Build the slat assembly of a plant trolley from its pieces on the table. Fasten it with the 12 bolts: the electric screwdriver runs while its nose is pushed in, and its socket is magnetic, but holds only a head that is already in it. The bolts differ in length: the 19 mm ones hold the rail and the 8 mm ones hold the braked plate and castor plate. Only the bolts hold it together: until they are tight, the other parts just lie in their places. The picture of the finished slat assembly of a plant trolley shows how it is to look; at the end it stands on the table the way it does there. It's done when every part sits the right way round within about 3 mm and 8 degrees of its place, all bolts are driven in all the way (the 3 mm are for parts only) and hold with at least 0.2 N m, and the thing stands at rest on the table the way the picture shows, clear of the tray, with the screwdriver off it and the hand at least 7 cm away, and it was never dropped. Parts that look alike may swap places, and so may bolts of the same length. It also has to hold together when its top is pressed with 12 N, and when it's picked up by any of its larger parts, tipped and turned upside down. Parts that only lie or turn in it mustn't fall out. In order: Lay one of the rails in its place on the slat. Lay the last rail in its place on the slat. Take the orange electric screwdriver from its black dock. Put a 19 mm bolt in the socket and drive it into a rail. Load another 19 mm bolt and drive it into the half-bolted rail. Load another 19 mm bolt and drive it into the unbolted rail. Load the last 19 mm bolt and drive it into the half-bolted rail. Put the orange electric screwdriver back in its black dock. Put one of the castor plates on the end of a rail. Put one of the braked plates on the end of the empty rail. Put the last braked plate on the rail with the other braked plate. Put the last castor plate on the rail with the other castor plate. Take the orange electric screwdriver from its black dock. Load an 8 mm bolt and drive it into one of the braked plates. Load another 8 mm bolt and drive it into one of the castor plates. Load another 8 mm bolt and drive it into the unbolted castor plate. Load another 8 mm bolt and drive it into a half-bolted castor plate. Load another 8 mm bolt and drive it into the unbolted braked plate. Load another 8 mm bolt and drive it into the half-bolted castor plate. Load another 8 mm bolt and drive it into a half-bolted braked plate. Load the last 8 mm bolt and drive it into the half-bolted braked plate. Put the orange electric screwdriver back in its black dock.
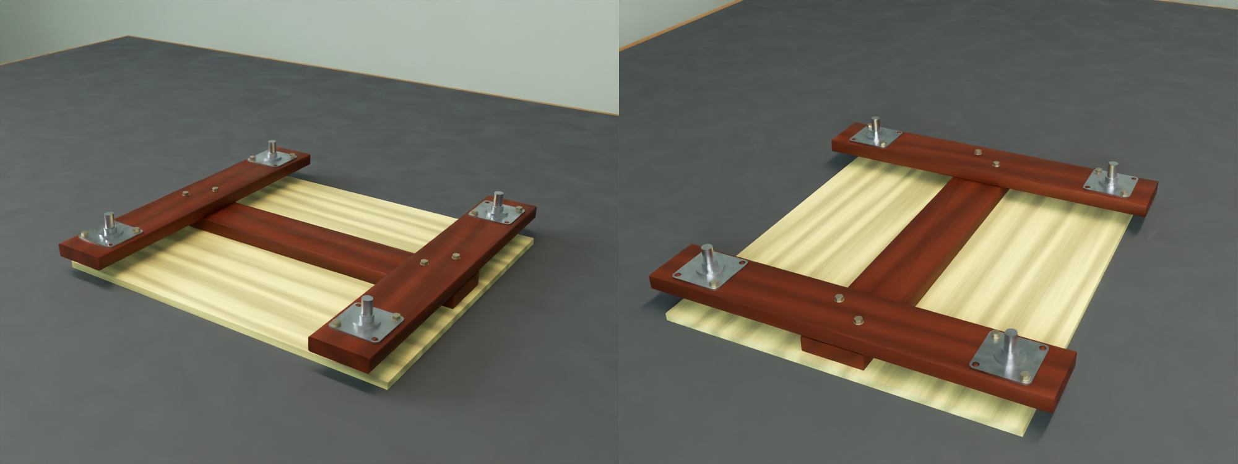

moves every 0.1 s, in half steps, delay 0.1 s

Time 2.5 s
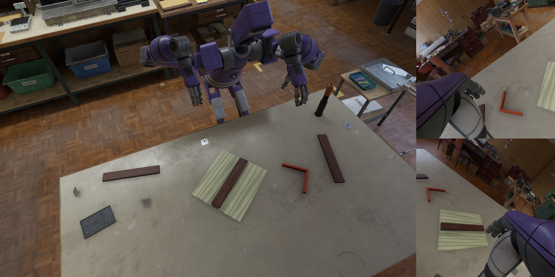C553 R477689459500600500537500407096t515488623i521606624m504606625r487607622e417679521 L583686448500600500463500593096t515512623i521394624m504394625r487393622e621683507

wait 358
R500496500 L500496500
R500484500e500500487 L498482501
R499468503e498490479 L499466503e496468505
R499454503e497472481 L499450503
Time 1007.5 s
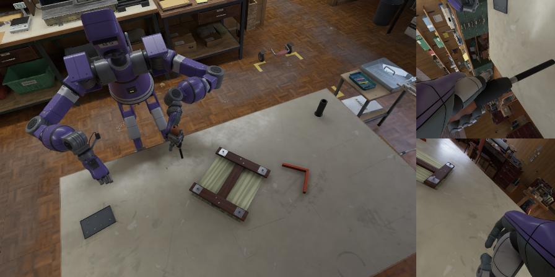C553 R378738379499600500566501425004t517533606i518561608m506544574r490540566e297707430 L468702396568533434572490569000t565404579i521468575m506473568r489472565e499698499

B500514500
B500517500
L501498502 B500520500
B500523500
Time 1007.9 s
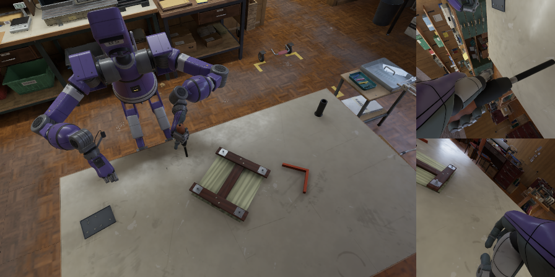C553 R384738381499600500566501425004t517533606i518561608m506544574r490540566e302707432 L475702398568533434572490569000t565404579i521468575m506473568r489472565e505698501

B499526500
B499529500
B500531499
B500533499
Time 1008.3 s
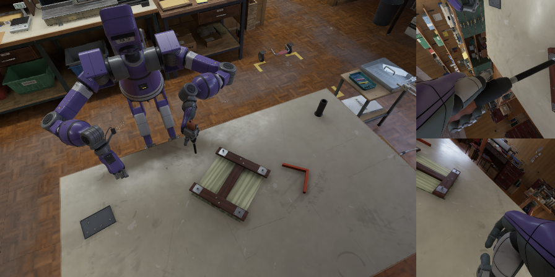C553 R395738386499600500566501425004t517533606i518561608m506544574r490540566e312707436 L485702403568533434572490569000t565404579i521468575m506473568r489472565e515698505

B500534500
B500536500
B500537500
B499539500
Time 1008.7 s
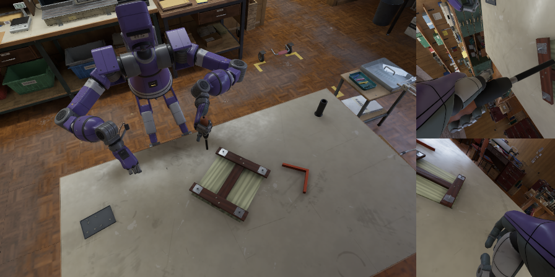C553 R408738391499600500566501425004t517533606i518561608m506544574r490540566e326707441 L499702408568533434572490569000t565404579i521468575m506473568r489472565e529698510

B499539500
B500539500
B500540499
B500540499
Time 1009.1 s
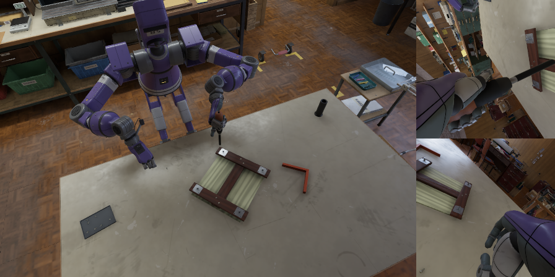C553 R424738397499600500566501425004t517533606i518561608m506544574r490540566e342707447 L515702414568533434572490569000t565404579i521468575m506473568r489472565e544698516

B500540500
B499538500
B499538500
B500536500
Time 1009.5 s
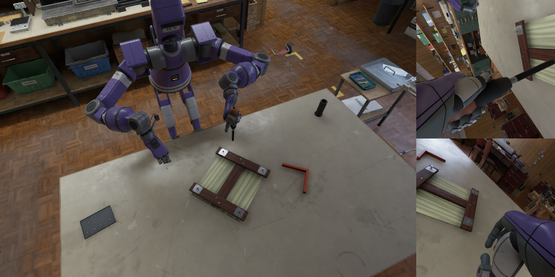C553 R438738402498600500566501425004t517533606i518561608m506544574r490540566e357707454 L529702419567533434572490569000t565404579i521468575m506473568r489472565e560698522

B500534500
B500532500
B500531500
B500529499
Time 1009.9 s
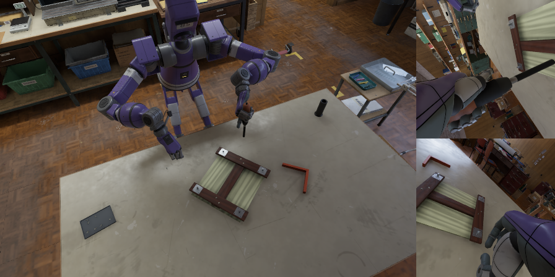C553 R453738408499600500566501425004t517533606i518561608m506544574r490540566e371707459 L544702425567533434572490569000t565404579i521468575m506473568r489472565e574698528

B499526499
B499522500
B500520500
B500517500
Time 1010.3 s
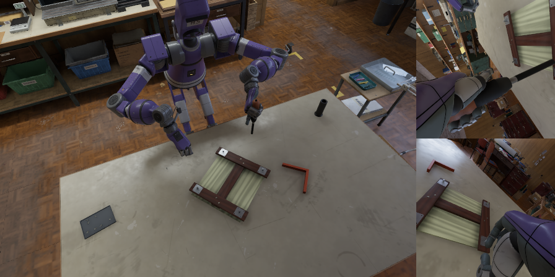C553 R462738412498600500566501424004t517533606i518561608m506544574r490540566e382707463 L553702429567533434572490569000t565404579i521468575m506473568r489472565e585698532

B500515500
B500511500
B500508500
hold
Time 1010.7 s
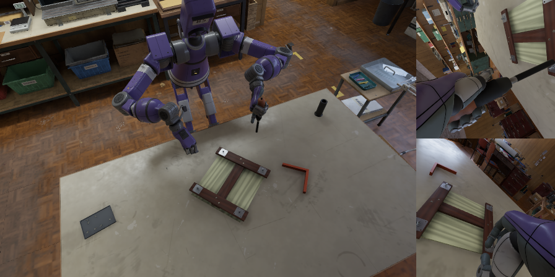C553 R469738415498600500566501424004t517533606i518561608m506544574r490540566e388707466 L560702431567533434572490569000t565404579i521468575m506473568r489472565e591698534

hold
hold
hold
hold
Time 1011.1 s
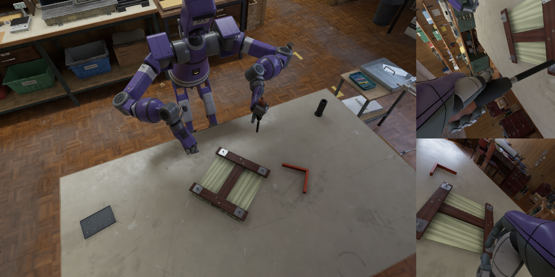C553 R469738415499600500566501424004t517533606i518561608m506544574r490540566e388707466 L560702431567533434572490569000t565404579i521468575m506473568r489472565e591698534

hold
hold
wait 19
R496504500500504500500
R489508501500508500500
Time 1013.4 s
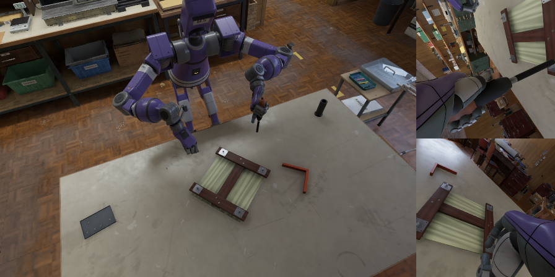C553 R469738415499600500566501425004t517533606i518561608m506544574r490540566e388707466 L560702431567533434572490569000t565404579i521468575m506473568r489472565e591698534

R483514502500514500500
R480518504501522497500
R475520504501530497500
R474520502501534497500
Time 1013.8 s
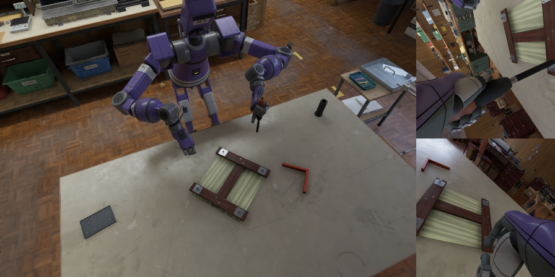C553 R466740415499600500559501419004t517533606i518561608m506544574r490540566e386708468 L560702431567533434572490569000t565404579i521468575m506473568r489472565e591698534

R474524502502536499500
R472524503500536500500
R472522503499538498500
R474522502501538497500
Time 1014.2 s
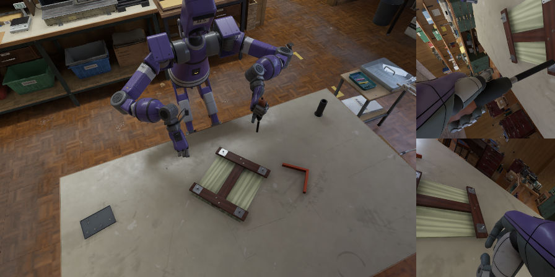C553 R461745415501600501537501407004t517533606i518561608m506544574r490540566e383709470 L560702431567533434572490569000t565404579i521468575m506473568r489472565e591698534

R477520503501538497500
R475522504499538498500
R473522505499538498500
R473522505502538499500
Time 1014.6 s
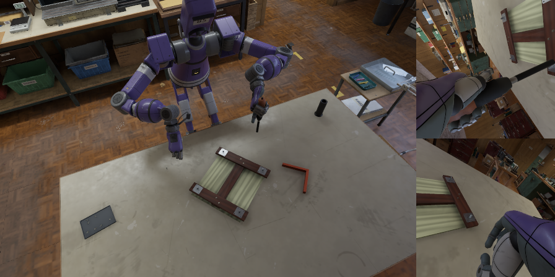C553 R455750416503600500506500400004t517533606i518561608m506544574r490540566e383712472 L560702431567533434572490569000t565404579i521468575m506473568r489472565e591698534

R474522502502538499500e503506501
R474522502499536498500
R472520503497538499500
R471518506499538498500
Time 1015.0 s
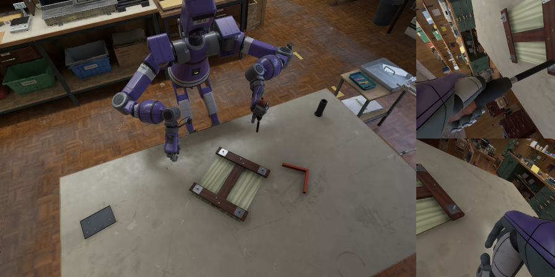C553 R450754417505600499481500402004t517533606i518561608m506544574r490540566e383714473 L560702431567533434572490569000t565404579i521468575m506473568r489472565e591698534

R472514503499536498500
R472512503499538498500
R473510505499538498500
R472506503500538500500
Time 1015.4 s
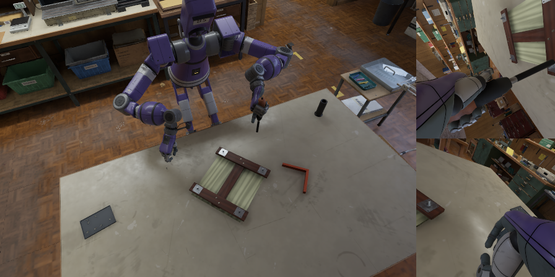C553 R444757417506600496455500411004t517533606i518561608m506544574r490540566e384717474 L560702431567533434572490569000t565404579i521468575m506473568r489472565e591698534

R472502503500536500500
R471504504497536499500
R471512504497536499500
R471518504499536498500e504508500
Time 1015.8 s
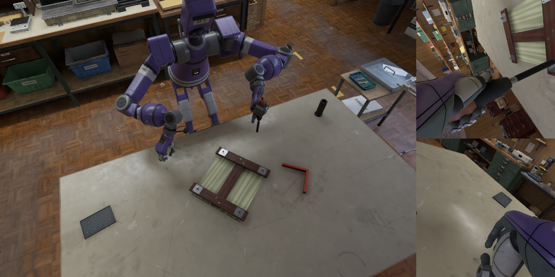C553 R437759418506600493430500429004t517533606i518561608m506544574r490540566e385719474 L560702431567533434572490569000t565404579i521468575m506473568r489472565e591698534

R474532502500532500500
R477544503498524501500
R482548505498516501500
R488544504500508500500
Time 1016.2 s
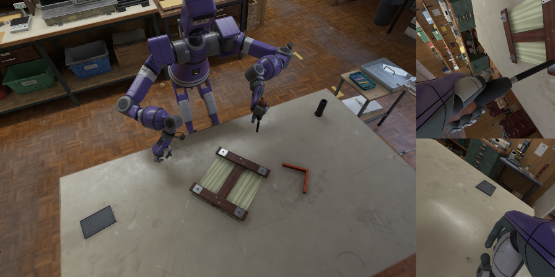C553 R431765419505599491415499447004t517533606i518561608m506544574r490540566e386722475 L560702431567533434572490569000t565404579i521468575m506473568r489472565e591698534

R494532501500504500500
R496520502
R498510501
hold
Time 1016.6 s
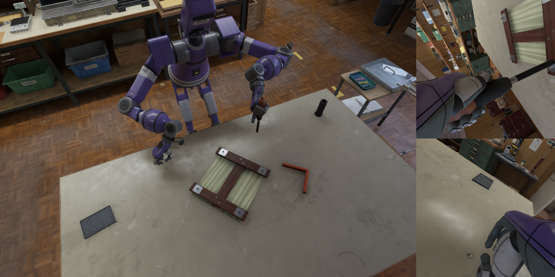C553 R430772419504599491413499451004t517533606i518561608m506544574r490540566e386724477 L560702431567533434572490569000t565404579i521468575m506473568r489472565e591698534

hold
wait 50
Ri500499500
R501502497
R504506491500498500500
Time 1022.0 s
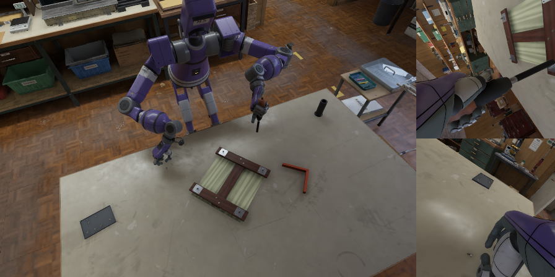C553 R429773419504599491413499451004t517533607i518561608m506544574r490540566e386724477 L560702431567533434572490569000t565404579i521468575m506473568r489472565e591698534

R508514485500494500500t500501499i500498499
R511522478499494498500t500503498i500496498m500500498r500500498
R511524478499494498500t501506497i501494497m500500497r500500497
R508522485500496500500t501506497i501494497m500500497r500500497
